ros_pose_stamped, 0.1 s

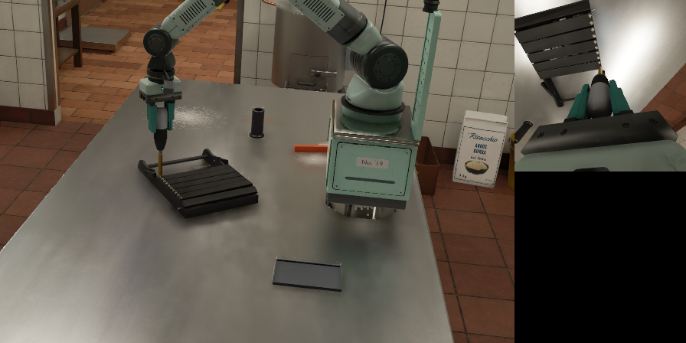R 532 52 186, 0 0 -100, 81 58 0, 34. Camera 143 1740 874, 7 -90 -42, -99 -11 6
pose: {position: {x: 0.5318, y: 0.0523, z: 0.1855}, orientation: {x: 0.456, y: 0.890, z: 0.002, w: 0.001}}
gripper: {position: 0.0338}

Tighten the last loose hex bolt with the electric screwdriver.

pose: {position: {x: 0.5310, y: 0.0529, z: 0.1845}, orientation: {x: 0.456, y: 0.890, z: 0.002, w: 0.002}}
gripper: {position: 0.0000}
